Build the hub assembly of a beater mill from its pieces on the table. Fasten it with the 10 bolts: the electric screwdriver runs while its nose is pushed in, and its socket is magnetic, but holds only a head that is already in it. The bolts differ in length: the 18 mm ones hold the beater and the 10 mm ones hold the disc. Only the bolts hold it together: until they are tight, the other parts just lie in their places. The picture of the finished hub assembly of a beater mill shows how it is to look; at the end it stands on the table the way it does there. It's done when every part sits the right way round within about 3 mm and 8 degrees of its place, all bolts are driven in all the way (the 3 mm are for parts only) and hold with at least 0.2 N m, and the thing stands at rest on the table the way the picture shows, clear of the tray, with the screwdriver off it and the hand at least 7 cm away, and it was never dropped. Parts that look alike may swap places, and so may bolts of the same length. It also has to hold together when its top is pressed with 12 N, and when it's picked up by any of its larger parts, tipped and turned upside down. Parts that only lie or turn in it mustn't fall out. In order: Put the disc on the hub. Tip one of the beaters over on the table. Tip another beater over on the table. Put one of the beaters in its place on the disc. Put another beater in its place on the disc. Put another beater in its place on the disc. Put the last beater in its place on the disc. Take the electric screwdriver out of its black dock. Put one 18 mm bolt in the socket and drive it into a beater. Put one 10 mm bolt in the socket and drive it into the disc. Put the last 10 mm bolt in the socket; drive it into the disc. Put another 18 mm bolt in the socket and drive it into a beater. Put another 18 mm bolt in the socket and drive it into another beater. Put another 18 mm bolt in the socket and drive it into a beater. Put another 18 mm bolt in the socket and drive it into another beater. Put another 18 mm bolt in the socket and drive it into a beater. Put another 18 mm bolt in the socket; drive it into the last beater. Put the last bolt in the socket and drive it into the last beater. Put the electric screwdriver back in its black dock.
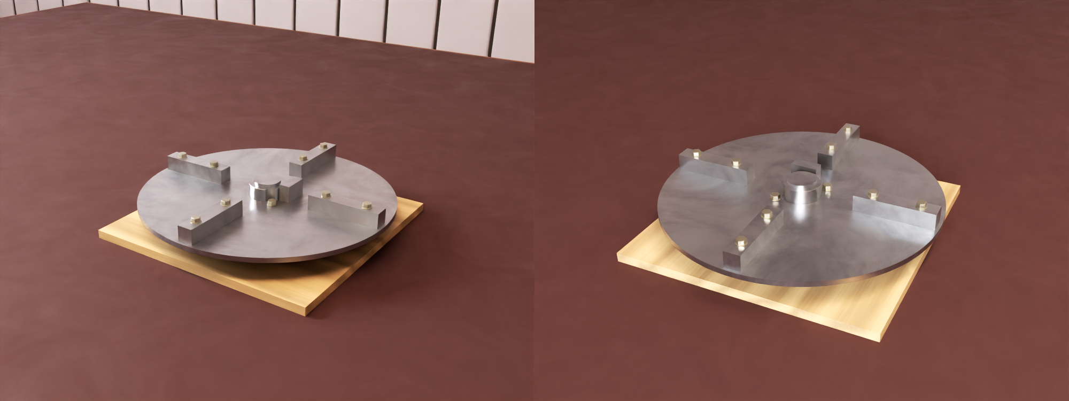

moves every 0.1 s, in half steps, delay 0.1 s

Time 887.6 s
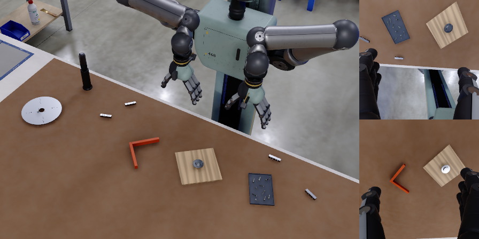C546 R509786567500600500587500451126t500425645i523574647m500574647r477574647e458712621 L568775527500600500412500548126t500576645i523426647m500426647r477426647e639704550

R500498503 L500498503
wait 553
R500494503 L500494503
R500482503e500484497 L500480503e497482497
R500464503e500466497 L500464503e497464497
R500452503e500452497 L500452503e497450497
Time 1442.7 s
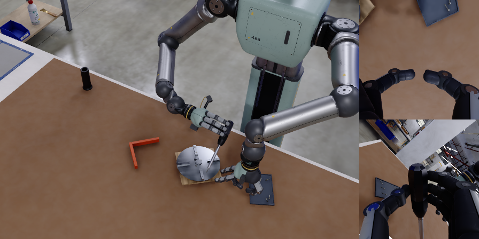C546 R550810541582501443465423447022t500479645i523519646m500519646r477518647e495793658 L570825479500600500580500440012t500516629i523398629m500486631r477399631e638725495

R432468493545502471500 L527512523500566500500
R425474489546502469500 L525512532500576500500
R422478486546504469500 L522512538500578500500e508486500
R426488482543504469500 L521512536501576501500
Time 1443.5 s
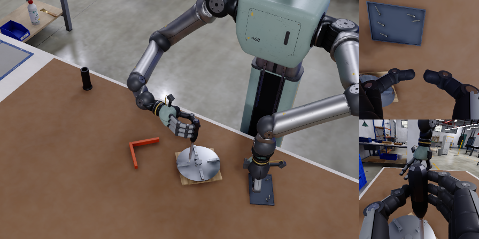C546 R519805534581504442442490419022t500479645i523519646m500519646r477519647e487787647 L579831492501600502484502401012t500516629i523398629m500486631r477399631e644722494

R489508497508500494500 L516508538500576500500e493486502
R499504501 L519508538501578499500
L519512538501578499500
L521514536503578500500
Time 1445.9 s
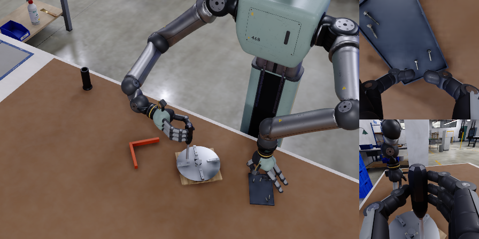C546 R516807533581504442442497419022t500479645i523519646m500519646r477519647e486786645 L592858519503600497420504560012t500516629i523398629m500486631r477399631e642739495

hold
hold
hold
hold
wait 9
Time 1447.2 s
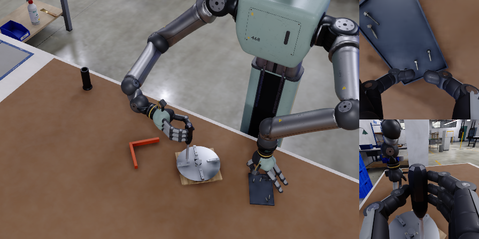C546 R516807533581504442442497419022t500479645i523519646m500519646r477519647e486786645 L592858519503600497420504560012t500516629i523398629m500486631r477399631e642739495

hold
hold
hold
hold
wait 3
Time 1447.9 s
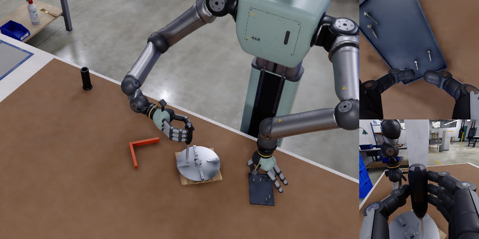C546 R516807533581504442442497419022t500479645i523519646m500519646r477519647e486786645 L592858519503600497420504560012t500516629i523398629m500486631r477399631e642739495

Ri500486495
hold
hold
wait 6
R503500503
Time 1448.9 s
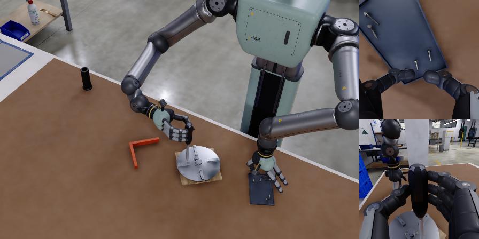C546 R516807533581504442442497419022t500479645i523520646m500519646r477519647e486786645 L592858519503600497420504560012t500516629i523398629m500486631r477399631e642739495

R504504504
R504508504
R504508501
R504506501
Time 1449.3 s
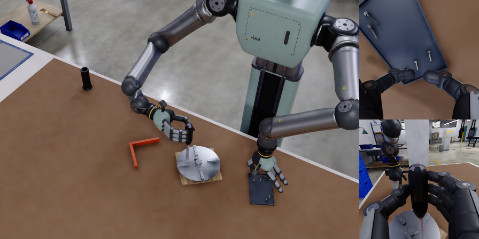C546 R516808534581504442442497419022t500479645i523520646m500519646r477519647e486787645 L592857519503600497420504560012t500516629i523398629m500486631r477399631e642739495

R504506501
R503508503
R501508501
R503506500
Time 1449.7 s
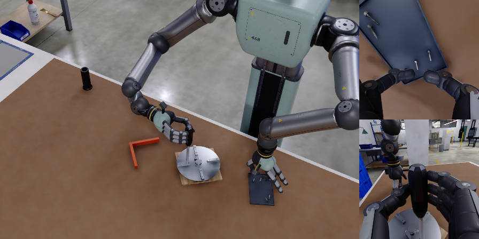C546 R516811534581504442442497419022t500479645i523519646m500519646r477519647e487787645 L592858519503600497420504560012t500516629i523398629m500486631r477399631e642739495

R503506500
R503506503
R503506503
R503508503m500487496
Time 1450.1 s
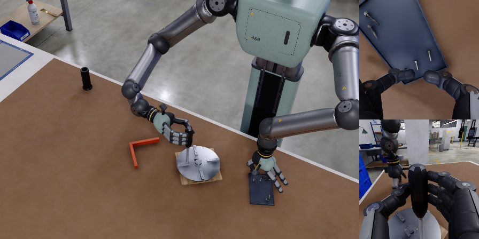C546 R516813534581504442442497419022t500479645i523519646m500519646r477519647e487787644 L592858519503600497420504560012t500516629i523398629m500486631r477399631e642739495

R503508500
R503510500
hold
R503506503
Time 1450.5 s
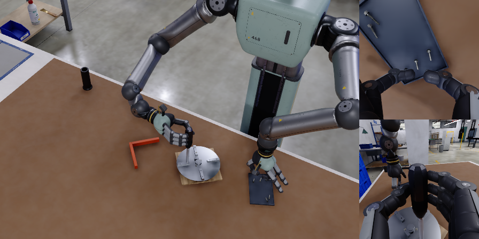C546 R516814534581503442442497419022t500479645i523520646m500519646r477519647e487787643 L592857519503600497420504560012t500516629i523398629m500486631r477399631e642739495

Ri500485495
R503506503
hold
R503506503
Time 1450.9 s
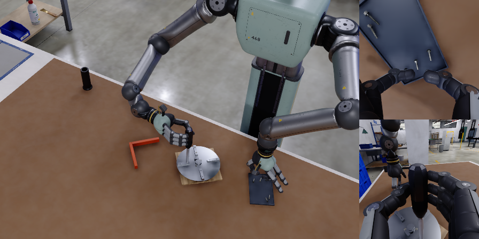C546 R516814534581503442442497419022t500479645i523520646m500519646r477519647e487787643 L592858519503600497420504560012t500516629i523398629m500486631r477399631e642739495

hold
R503508503
hold
hold
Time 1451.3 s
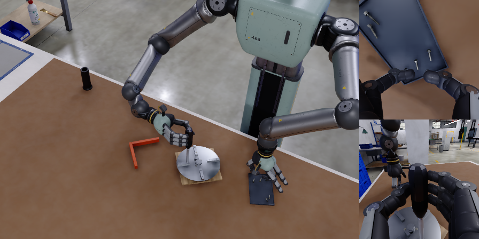C546 R517814534581503442442497419022t500479645i523520646m500519646r477519647e487787643 L592857519503600497420504560012t500516629i523398629m500486631r477399631e642739495

Rt500527487
hold
hold
Rm500486495r500485494
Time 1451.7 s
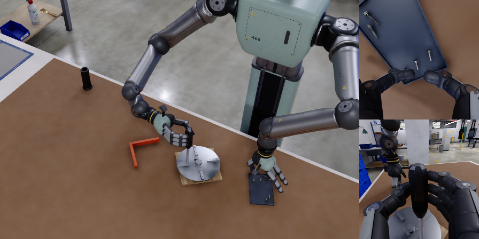C546 R517814534581503442442497418022t500479645i523520646m500520646r477519647e487787643 L592857519503600497420504560012t500516629i523398629m500486631r477399631e642739495

hold
R501506501
hold
R502506504
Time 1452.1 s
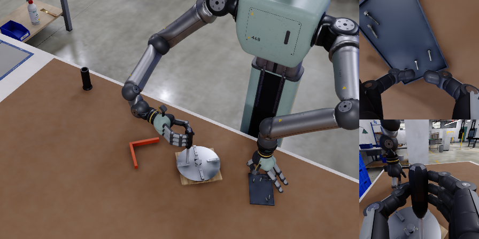C546 R516814534581503442442497418022t500479645i523520646m500520646r477519647e487787643 L592857519503600497420504560012t500516629i523398629m500486631r477399631e642739495

hold
Re512516490
R503506503
R504508501
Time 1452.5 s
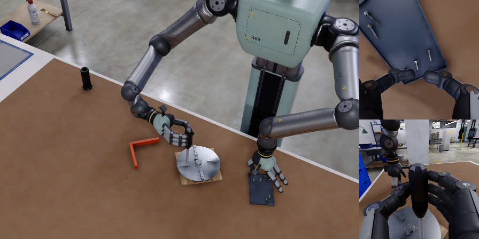C546 R516814534581503442442497419022t500479645i523520646m500520646r477519647e488789642 L592858519503600497420504560012t500516629i523398629m500486631r477399631e642739495

hold
hold
hold
hold
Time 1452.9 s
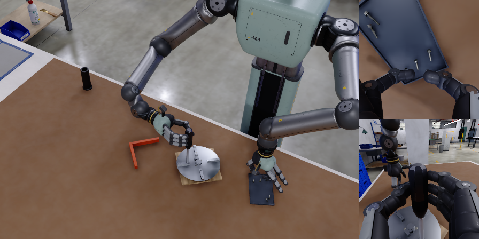C546 R516815534581503442442497419022t500479645i523520646m500520646r477519647e488789642 L592857519503600497420504560012t500516629i523398629m500486631r477399631e642739495

R503508503
hold
hold
hold
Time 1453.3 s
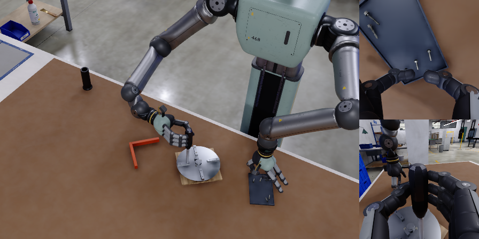C546 R516815534581503442442497419022t500479645i523520646m500520646r477519647e488789642 L592857519503600497420504560012t500516629i523398629m500486631r477399631e642739495

hold
R503508503
hold
hold
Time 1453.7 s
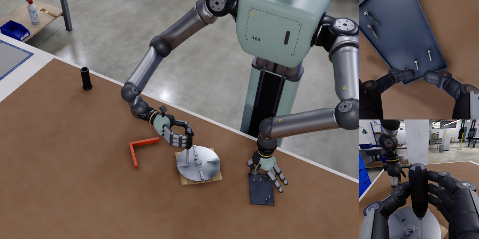C546 R516815534581503442442497419022t500479645i523520646m500520646r477519647e488789642 L592857519503600497420504560012t500516629i523398629m500486631r477399631e642739495

hold
hold
R503508503
Lt500499500m500501500r500498498
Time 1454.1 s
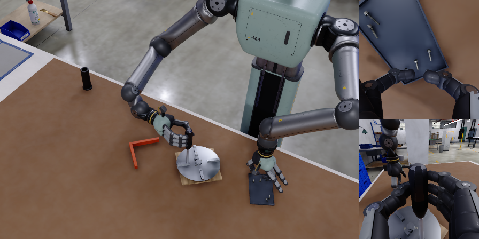C546 R516815534581503442442497419022t500479645i523520646m500520646r477519647e488789642 L592857519503600497420504560012t500516629i523398629m500486631r477399631e642739495

L503502500500498500500
L503506497t500498499i500502502m500502499r500500499
L504512496500496500500i500503503m500502499r500501501
L504516496500492500500i500504504r500501501
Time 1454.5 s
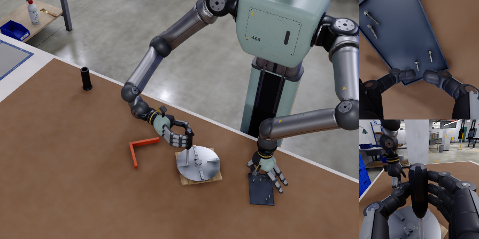C546 R516815534581503442442497419022t500479645i523520646m500520646r477519647e488789642 L593858518503600498419504559010t500515629i523398630m500487630r477401632e642740495

R503508503t500526488 L504518496t500499500i500505504
Rt500524490i500481493m500483493r500482493 L503516497
Rt500523490 L503512500i500501501m500501500r500501500
Ri500482493m500484494r500483494 L501506501500498500500i500502501
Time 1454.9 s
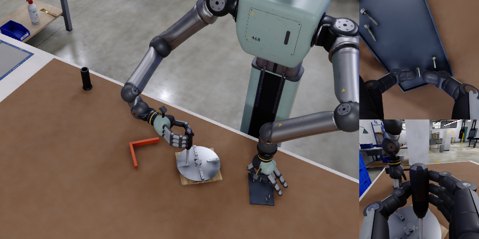C546 R517815534582503442442497418022t500480644i523521647m500520646r477519647e488789641 L593862517504600498417504556008t500514628i523403634m500488630r477401632e643742495

Rt500526489i500483494 Lt500499500
Rr500485495 Li500501501m500501500r500502502
Ri500484494 Li500501500
Rt500526488 L501500499r500503502
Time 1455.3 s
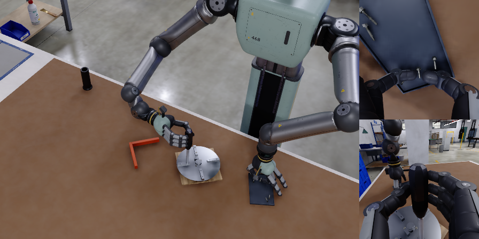C546 R516815534581503442442497418022t500479645i523520647m500520646r477519647e488789641 L593863518504600498417504556006t500513628i523404634m500490630r477403634e642743495

Lt500499500i500501501m500501500r500501501e518520501
R503508503m500486495
R503508503 Lt500498499i500502502m500503499r500503502
L501500501i500503502r500502501
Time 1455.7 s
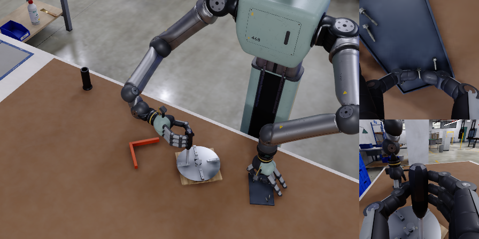C546 R517815534581503442442497418023t500479645i523520646m500520646r477519647e488789641 L593863517504600498417504555005t500512628i523404635m500490630r477403635e645746496

Lt500498499i500502501m500503499
Lt500498500i500503502r500504502
Lt500498500i500505503m500502499r500506504
L501500501t500498500i500506504r500507504
